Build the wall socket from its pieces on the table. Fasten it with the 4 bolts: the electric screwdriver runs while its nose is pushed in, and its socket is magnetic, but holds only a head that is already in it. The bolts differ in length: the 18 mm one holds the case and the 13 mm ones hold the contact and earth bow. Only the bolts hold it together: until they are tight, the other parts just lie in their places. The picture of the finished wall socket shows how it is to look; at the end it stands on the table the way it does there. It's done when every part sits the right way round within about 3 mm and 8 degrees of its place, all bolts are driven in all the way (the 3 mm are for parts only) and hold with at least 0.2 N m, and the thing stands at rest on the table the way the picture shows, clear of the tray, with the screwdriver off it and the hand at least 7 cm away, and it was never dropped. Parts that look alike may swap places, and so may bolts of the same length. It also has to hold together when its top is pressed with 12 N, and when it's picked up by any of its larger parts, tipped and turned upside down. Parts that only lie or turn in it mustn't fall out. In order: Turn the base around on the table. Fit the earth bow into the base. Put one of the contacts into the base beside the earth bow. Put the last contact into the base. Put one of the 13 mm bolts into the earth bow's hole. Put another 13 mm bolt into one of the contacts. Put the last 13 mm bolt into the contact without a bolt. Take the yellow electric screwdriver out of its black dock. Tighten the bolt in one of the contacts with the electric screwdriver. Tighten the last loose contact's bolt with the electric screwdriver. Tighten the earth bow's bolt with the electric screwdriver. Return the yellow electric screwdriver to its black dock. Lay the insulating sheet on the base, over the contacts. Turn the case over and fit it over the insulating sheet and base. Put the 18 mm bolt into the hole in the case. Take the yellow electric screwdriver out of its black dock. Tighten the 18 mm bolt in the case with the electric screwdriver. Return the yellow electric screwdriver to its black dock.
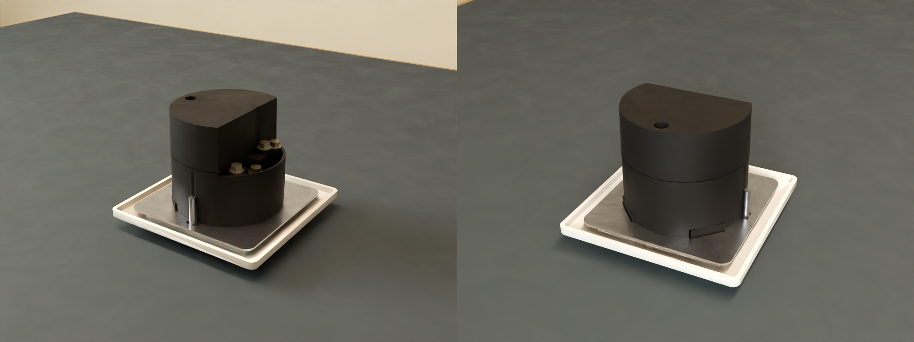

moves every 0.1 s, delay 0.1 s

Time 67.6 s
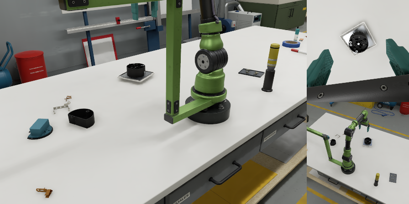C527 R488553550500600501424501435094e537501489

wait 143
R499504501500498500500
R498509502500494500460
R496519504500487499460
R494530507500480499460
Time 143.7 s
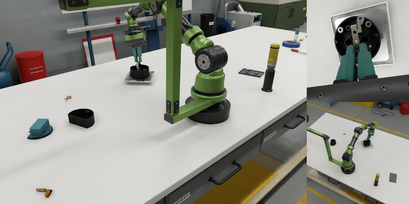C527 R478609571514592463402518509009e505535526

R498501500
R498500500
hold
R499500500
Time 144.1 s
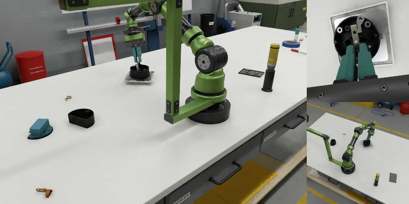C527 R477609571514592463402519509009e504535526

hold
hold
R499500500
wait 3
R499500500500500501500
R500500500500500504500
R501500500501500506500
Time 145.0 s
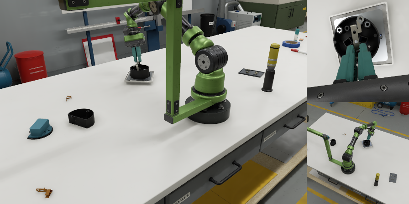C527 R477609571514592463402518509009e504535526

R502500500501500507500
R503500500501500508500
R503500500501500508500
R503501500501500508500
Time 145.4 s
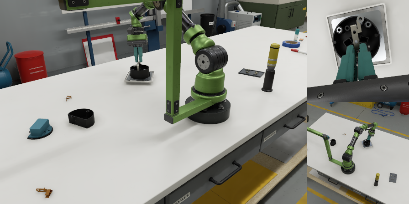C527 R478609571503593464401507509009e508531525

R502501500
R502501500500500502500
R502502500
R501503500
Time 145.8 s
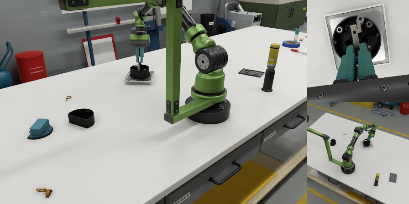C527 R479610571497594465400500509009e510528525

R501504500
R501504500
R502503500
hold
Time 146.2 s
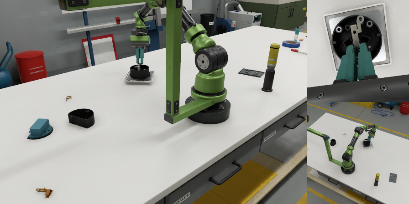C527 R479611571497594465400500510009e510528525

R501501500
R499501500
R500501500
R502501500
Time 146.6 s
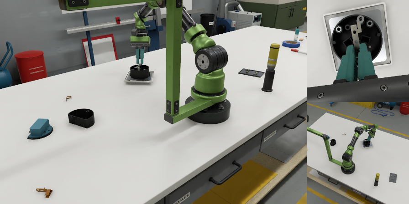C527 R479612571497594465400501509009e510529525

R501501500
R499501500
R500501500
R502501500
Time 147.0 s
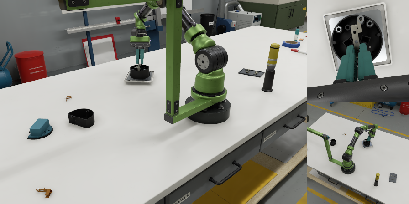C527 R479612571497594465400501509009e510529525

R501502500
R500503500
R500504500
R500506500
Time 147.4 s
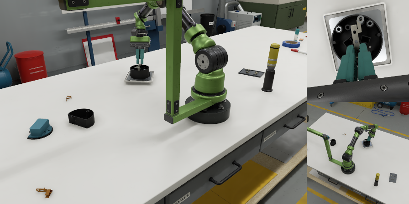C527 R479612571497594465400500509009e510529525

R500508500
R500500500
hold
R501500500
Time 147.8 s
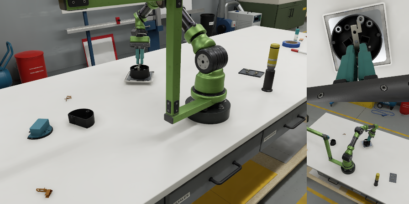C527 R479611571497594465400500509009e510529525

hold
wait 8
R502500500
R503500500
R501501500
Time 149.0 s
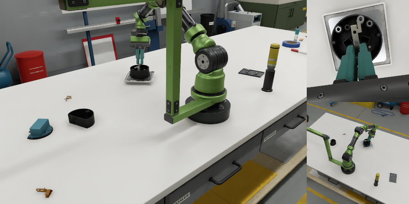C527 R479612571497594465400500509009e510529525

R498501500
R499501500
R502501500
R502501500
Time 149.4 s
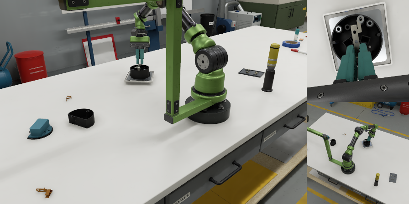C527 R479612571497594465400501509009e510529525

R499501500
R498501500
R499501499
R500502500
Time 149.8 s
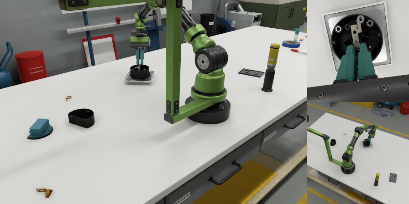C527 R479612571497594465400501509009e510529525

R500502500
R500503500
R500504500
R501504500
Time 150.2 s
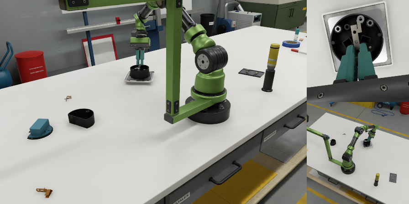C527 R479613571497594465400501509009e510529526

hold
R501501500
R499501500
R499502500
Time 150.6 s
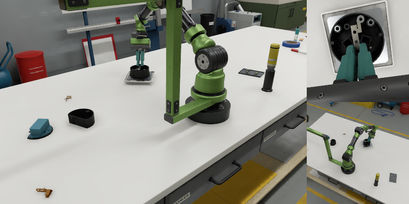C527 R479614571497594465400500509009e510530526

R501502500
hold
R501501502
R500501502
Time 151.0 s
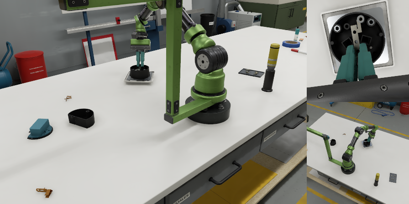C527 R479615571497594465400500509009e510530526

R500502502
hold
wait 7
R501500501501500500515
R501500501501500500503
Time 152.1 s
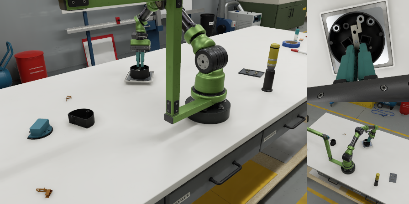C527 R479616571497593464400500509009e510531527

hold
R500500501
R498499499
R497499499
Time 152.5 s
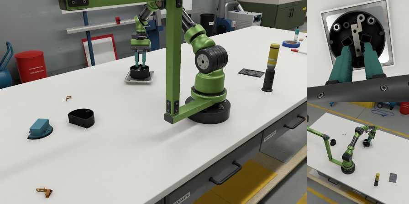C527 R479616571497594465400500509019e510530526

hold
R501500500
R503500499
R504500499
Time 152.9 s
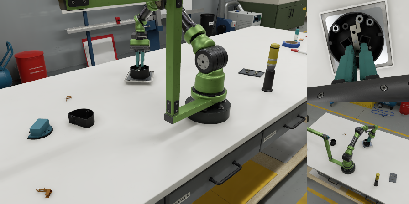C527 R479615571497594465400500509012e509530526

hold
R499500500
R497500500
R496500500
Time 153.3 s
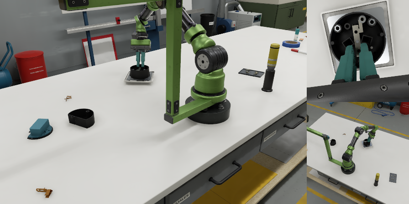C527 R480615571497594465400500509012e510530526

R497500500
R501500499
R504500499
R504500500
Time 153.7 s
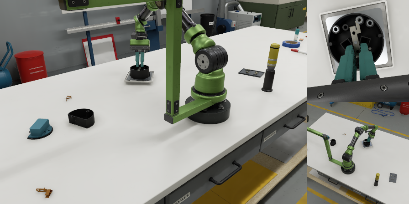C527 R479615570497594465400500509012e509530526

R502500500
R499500499
R497500499
R496500500
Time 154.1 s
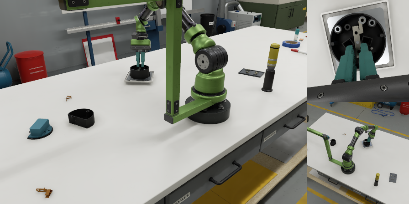C527 R480615570497594465400500509012e510530526

R497500500
R501500500
R504500499
R504500499
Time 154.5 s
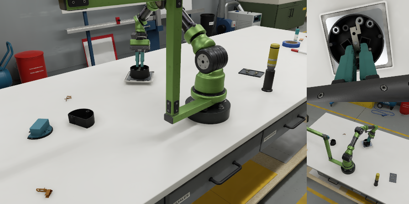C527 R479615570497594465400500509012e509530526

R503500500
R500500501
R497500501
hold
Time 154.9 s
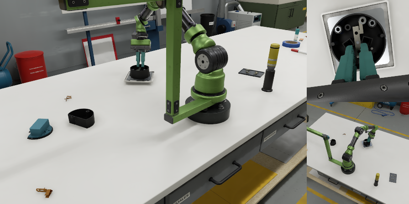C527 R480615570497594465400500509012e510529526

R500500500
hold
hold
hold
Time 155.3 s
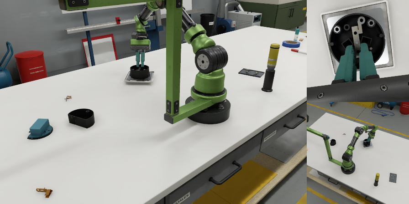C527 R479615570497594465400500509012e510530526

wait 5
R500499500
R500496500
R500493500502500500532
R500491499505500499500
R500493497512500499500
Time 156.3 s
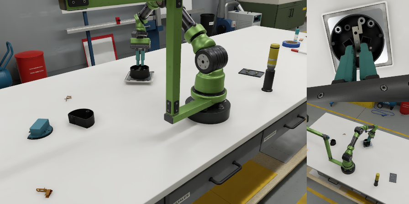C527 R479613570497594467400500509013e510529525

R500497496521500498500
R499499494527500497500
R499500493530500497500
R499500494527500497500
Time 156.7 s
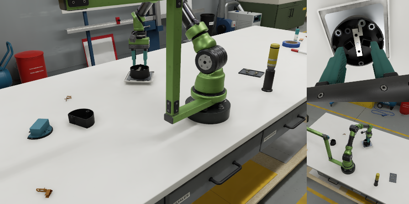C527 R479612568500600499400500510044e510518511

R499499496519500498500
R499499498511500499500
R500500500505500500500
R500500500
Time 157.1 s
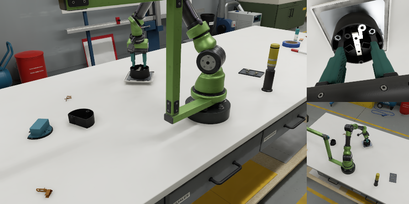C527 R479612566502597524400500510044e510512498

hold
hold
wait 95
R497499499500498500500
R493497496500494500540
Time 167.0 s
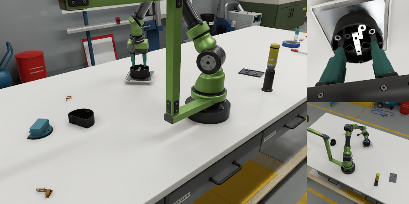C527 R479612566502597524400500510044e510512498

R484495490500488500540
R475494484500482501540
R466495480500476502540
R462496477500472502540
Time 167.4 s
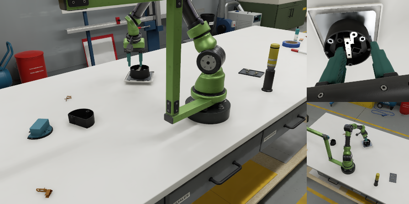C527 R472610562498597524400499493045e511511496

R461498475500471502534
R461500473500471503500
R462502473500472503500
R463503473501472503500
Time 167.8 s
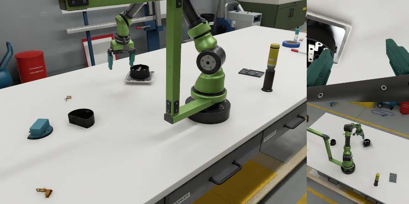C527 R455609551485597520413496451094e512510496

R463504472501472503500
R463505472501472503500
R464507471502472503500
R464508471502473504500
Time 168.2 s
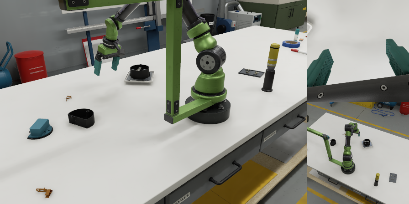C527 R440611539474596513441494420094e509512498

R464510470502473505500
R463511469502472505500
R464512468503472505500
R465514469503473505500
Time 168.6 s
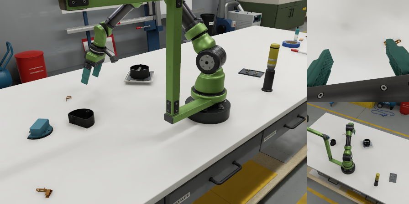C527 R424615526464593503479495402094e504517502

R468515471502475505500
R472515474502478505500
R479512480502484504500
R487509487501490503500
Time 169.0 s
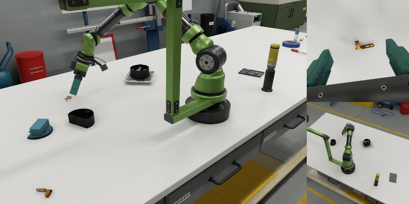C527 R410621513459591492517499401094e497526506

R494505493500495502500
hold
R500500500
hold
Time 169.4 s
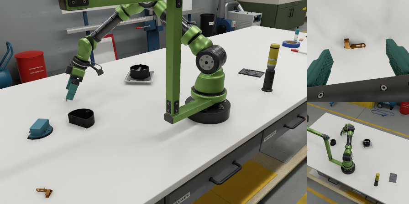C527 R406624510457590489527500404094e494529508

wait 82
R500499500500501499500
R499495500498505498500
R498489500495512497500
R498483501492522495500
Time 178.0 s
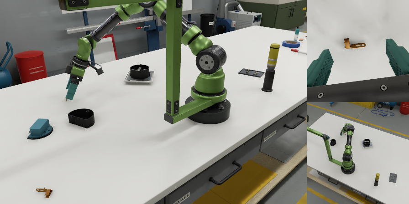C527 R406623510458590489523499403094e494529507

R498479500489531492500
R498480499486538490500
R497482500485543490500
R496486500486545490500
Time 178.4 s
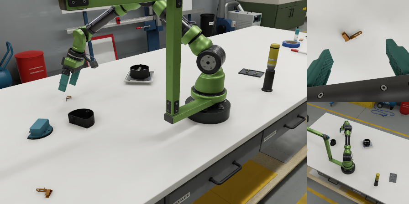C527 R405615510464593491479483404094e493526499

R496489499487546490500
R496491500488546491500
R496493500489546491500
R497496500490547491500
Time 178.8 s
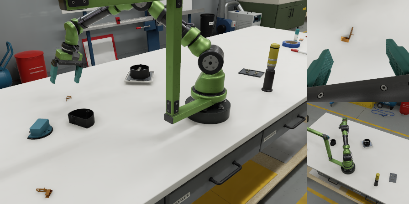C527 R403609510473596494421474444094e489528491

R497498500491547492500
R496501500493547492500
R496503500494547492500
R497506500495548493500
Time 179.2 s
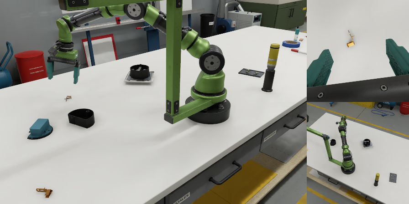C527 R402608510482598497402483513094e483534486

R497509500496548494500
R496512499497547494500
R496514500498545494500
R497516500499540495500
